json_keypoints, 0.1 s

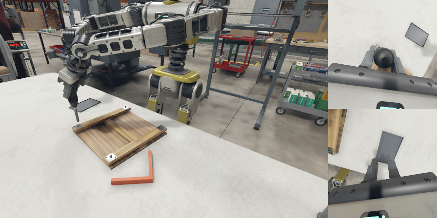R 410 -311 172, 0 0 -100, 58 -82 0, 24. L 563 -117 205, 10 -52 -85, -93 -35 11, 36. Base. Camera 857 522 481, -73 -49 -48, -58 82 4
{"right": {"points": [410.1, -310.7, 291.9, 397.5, -293.3, 171.8, 422.7, -328.9, 171.9]}, "left": {"points": [550.9, -55.2, 306.7, 536.7, -126.9, 207.6, 588.5, -107.5, 201.7]}, "base": [0.0, 0.0, 0.000]}

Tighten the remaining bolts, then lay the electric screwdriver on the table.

{"right": {"points": [409.9, -310.7, 292.0, 397.3, -293.2, 171.9, 422.5, -328.8, 172.0]}, "left": {"points": [541.5, -71.0, 309.2, 531.7, -130.3, 202.9, 574.8, -117.2, 201.2]}, "base": [-0.2, 0.0, 0.000]}
